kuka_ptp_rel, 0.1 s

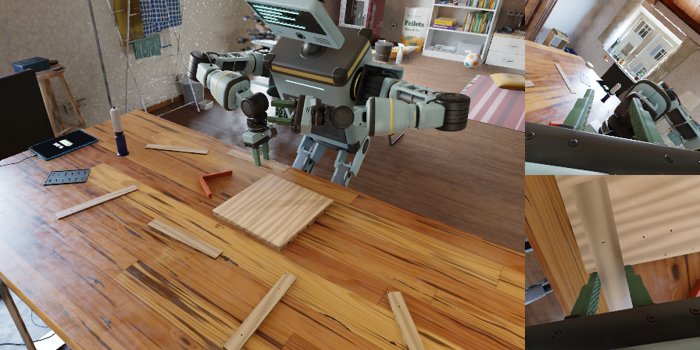R joints 131 16 -103 102 -78 72 -4, 445 6 116, -6 11 -99, 100 -5 -6, 35. L joints 137 63 -106 127 -110 -6 -126, 500 89 340, 42 -91 0, -78 -37 50, 50. Torso joints 358. Base. Camera 1431 747 818, -68 -51 -53, -60 80 1

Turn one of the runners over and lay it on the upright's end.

R: PTP_REL {A1 0.13, A2 -1.12, A3 -0.89, A4 0.32, A5 -1.14, A6 0.43, A7 1.28}
R: GRIP(0.0)
L: PTP_REL {A1 -0.11, A2 -0.06, A3 0.13, A4 -0.03, A5 0.08, A6 0.08, A7 -0.09}
